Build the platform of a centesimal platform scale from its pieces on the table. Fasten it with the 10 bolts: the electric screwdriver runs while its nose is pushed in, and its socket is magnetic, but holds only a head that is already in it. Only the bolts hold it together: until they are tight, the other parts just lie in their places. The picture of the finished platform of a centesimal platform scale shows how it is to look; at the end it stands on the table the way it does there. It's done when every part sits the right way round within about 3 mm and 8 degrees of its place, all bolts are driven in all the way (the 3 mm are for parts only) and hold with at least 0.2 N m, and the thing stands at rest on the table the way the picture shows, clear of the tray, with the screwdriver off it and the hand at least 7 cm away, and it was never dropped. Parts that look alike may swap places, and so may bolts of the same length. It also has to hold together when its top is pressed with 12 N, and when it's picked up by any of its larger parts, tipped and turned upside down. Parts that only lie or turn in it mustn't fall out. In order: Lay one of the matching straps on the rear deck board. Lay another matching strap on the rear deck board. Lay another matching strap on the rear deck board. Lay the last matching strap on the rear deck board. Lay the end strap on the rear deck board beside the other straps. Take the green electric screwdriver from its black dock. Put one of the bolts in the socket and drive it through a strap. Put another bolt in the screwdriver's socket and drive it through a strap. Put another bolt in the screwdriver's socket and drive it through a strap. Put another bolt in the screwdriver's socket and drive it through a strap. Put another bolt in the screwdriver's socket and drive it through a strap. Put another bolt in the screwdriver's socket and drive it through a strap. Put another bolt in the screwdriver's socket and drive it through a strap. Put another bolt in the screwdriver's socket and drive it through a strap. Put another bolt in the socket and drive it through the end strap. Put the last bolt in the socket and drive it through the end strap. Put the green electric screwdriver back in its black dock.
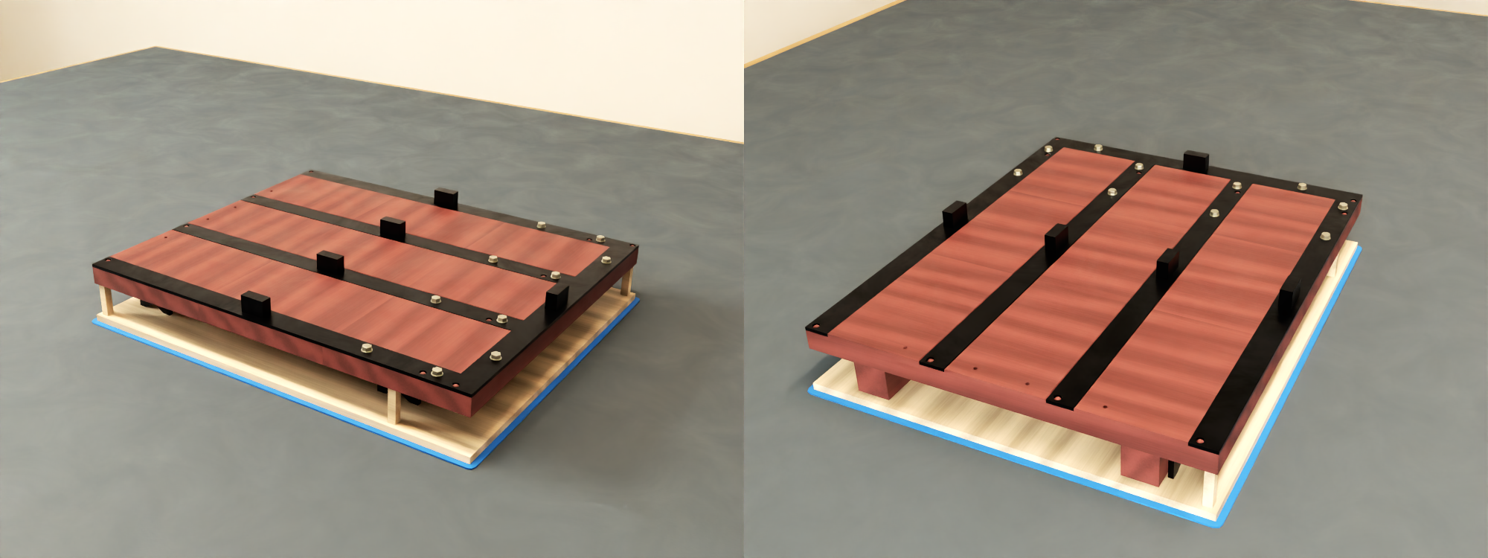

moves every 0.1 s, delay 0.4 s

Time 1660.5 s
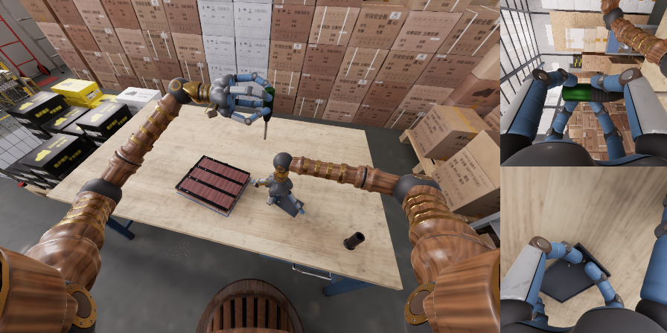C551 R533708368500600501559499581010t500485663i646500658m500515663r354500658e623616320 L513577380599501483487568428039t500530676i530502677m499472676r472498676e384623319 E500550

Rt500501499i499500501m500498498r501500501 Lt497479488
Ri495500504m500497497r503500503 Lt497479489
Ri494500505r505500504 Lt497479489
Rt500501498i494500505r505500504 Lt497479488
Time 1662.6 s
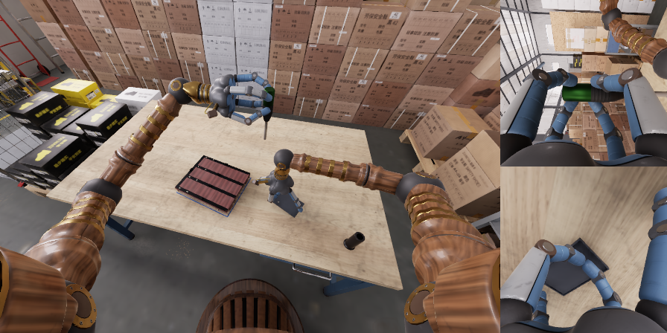C551 R533703368500600501559499581000t500490663i636500666m500510663r366500667e624614320 L513577380599501483487568428039t500530676i530502677m499472676r472498676e384623319 E500550

Lt497479489
Lt497479489
Lt497479488
Lt497479488
Lt497479488
Lt497479488
Lt497479488
Lt497479489
Lt497479489
Lt497479488
Lt497479488
Lt497479488
Lt497479488
Lt497479488
Lt497479489
R502500501500504500500 Lt497479489
R505503503500511500500e499504498 Lt497479488
R508505504500515500500 Lt497479488
R508506505500516500500 Lt497479488
R505507504500512500500 Lt497479488
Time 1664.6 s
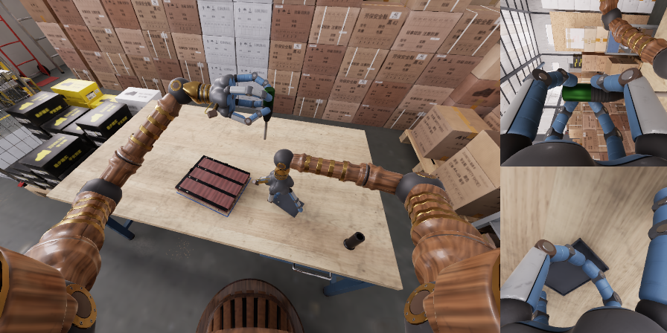C551 R533703368500600500560499580000t500490663i636500666m500510663r366500667e624614320 L513577380599501483487568428039t500530676i530502677m499472676r472498676e384623319 E500550

R502508501500506500500 Lt497479488
R501505500501502500500 Lt497479489
Lt497479489
R500500499t500501499m500499499 Lt497479488
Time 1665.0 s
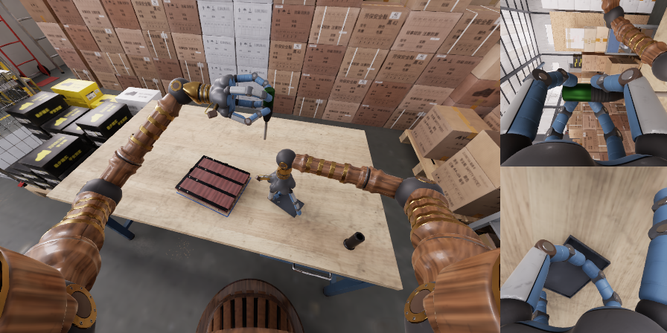C551 R536706370500600500576500565000t500490663i636500666m500510663r366500667e624617318 L513577380599501483487568428039t500530676i530502677m499472676r472498676e384623319 E500550

R500500499500500500500t500500501m500499500r501500501 Lt497479488
Rt500499500m500501500 Lt497479488
Rt500498500m500502500 Lt497479488
Rt500497500m500503500 Lt497479488
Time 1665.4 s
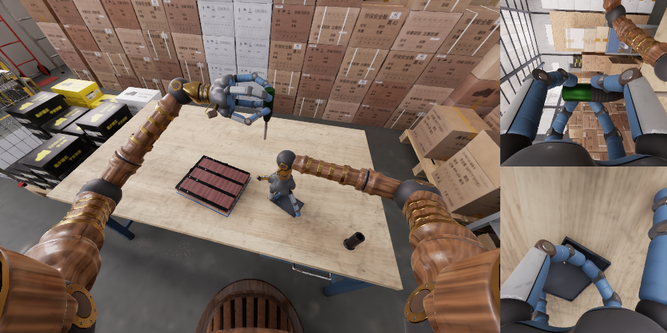C551 R536708371500600500578500563000t500490663i636500666m500510663r364500666e624619317 L513577380599501483487568428039t500530676i530502677m499472676r472498676e384623319 E500550

Rt500496500m500504500 Lt497479489
Lt497479489
Lt497479488
Lt497479488
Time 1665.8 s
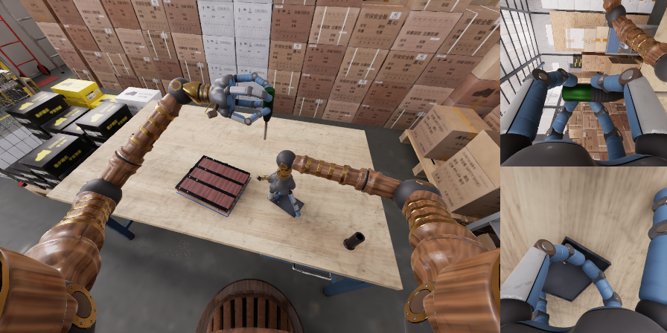C551 R536708371501600500578500562003t500489663i636500666m500511663r364500666e624619317 L513577380599501483487568428039t500530676i530502677m499472676r472498676e384623319 E500550

Lt497479488
R500497499r502500501 Lt497479488
R499492499 Lt497479488
R501486497r502500501e503493502 Lt497479489
R505481493i504500497r496500497 Lt497479489
R507481491i507500495r492500494 Lt497479488
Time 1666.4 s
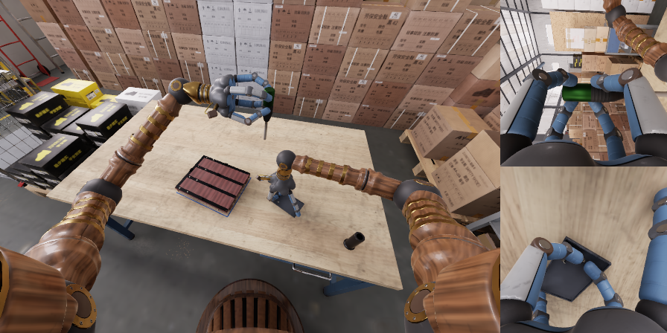C551 R536708371501600500578500563010t500485663i636500666m500514663r364500666e624619317 L513577380599501483487568428039t500530676i530502677m499472676r472498676e384623319 E500550

R506486491i508500493r490500493 Lt497479488
R504491494i506500495r492500494 Lt497479488
Ri505500496 Lt497479488
Ri505500496r498500498 Lt497479488
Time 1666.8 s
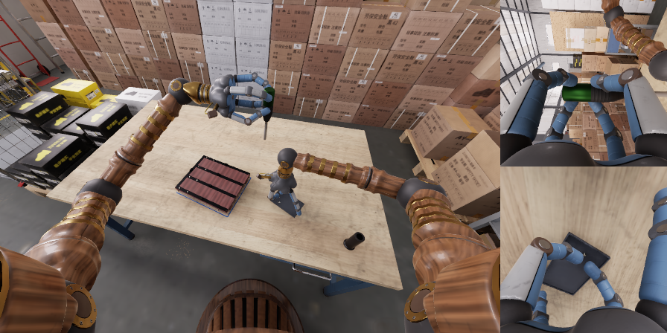C551 R537703369500600500578499563010t500485663i636500666m500514663r366500667e626617317 L513577380599501483487568428039t500530676i530502677m499472676r472498676e384623319 E500550

Ri503500497 Lt497479489
Lt497479489
Rr497500497 Lt497479488
Lt497479488
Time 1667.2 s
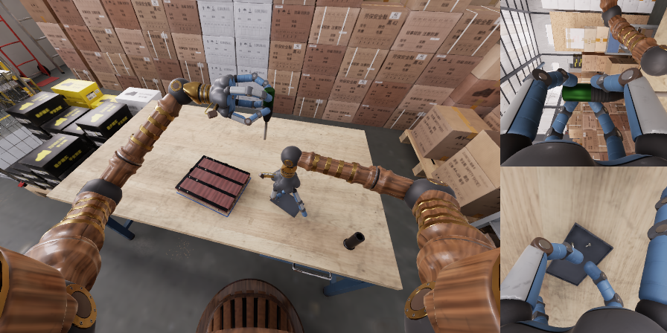C551 R539699367500600500578500562010t500485663i644500660m500514663r355500658e629616315 L513577380599501483487568428039t500530676i530502677m499472676r472498676e384623319 E500550

Lt497479488
Lt497479488
Lt497479488
Lt497479489
